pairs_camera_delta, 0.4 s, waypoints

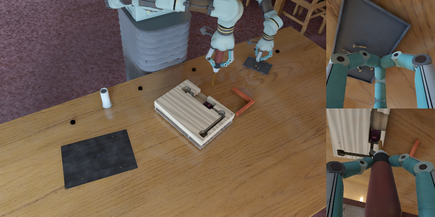R 230 -192 1076, 0 64 77, 93 -29 24, 26, tips 0 -22 145, 21 11 146, -14 9 143. L 565 -288 1516, -1 64 77, -41 -71 58, 0, tips 0 8 132, 7 -4 132, -6 -4 132. Base. Camera 1002, 1 -64 -77

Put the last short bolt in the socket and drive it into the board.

R: position x=+3 y=-77 z=-18 rotation rx=+0.5 ry=+0.2 rz=+0.4 grip=-15 thumb thumb_x=-1 thumb_y=+23 thumb_z=-12 index index_x=-32 index_y=-20 index_z=-23 middle middle_x=+25 middle_y=-13 middle_z=-17 | L: position x=+1 y=-18 z=-21 rotation rx=+0.1 ry=+0.0 rz=+0.0 thumb thumb_x=+0 thumb_y=-3 thumb_z=-2 index index_x=-4 index_y=+2 index_z=-3 middle middle_x=+4 middle_y=+2 middle_z=-3 | base forward=+0 left=+0 turn_left=+0.0
